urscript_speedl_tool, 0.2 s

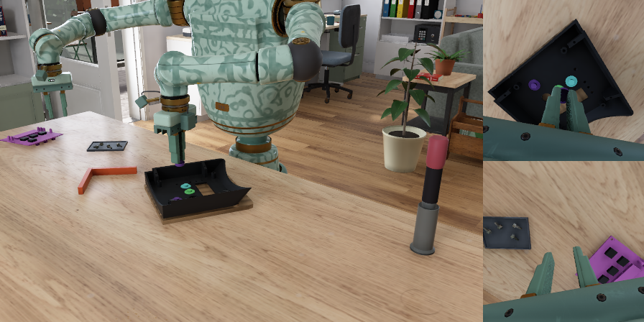R -570 409 1448, 3 100 -2, -96 3 -28, 30. L -156 420 1093, 0 100 0, 47 0 88, 10. Base. Camera 1284, 0 37 93, 100 0 0

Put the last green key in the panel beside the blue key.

speedl(in_tool([-0.170, 0.155, 0.024, 0.03, 0.05, 0.89]), a=5) # right
rq_move(181) # right
speedl(in_tool([-0.172, -0.076, 0.067, 0.03, -0.01, -0.34]), a=5) # left
rq_move(255) # left
set_base([0.000, 0.000, 0.00])
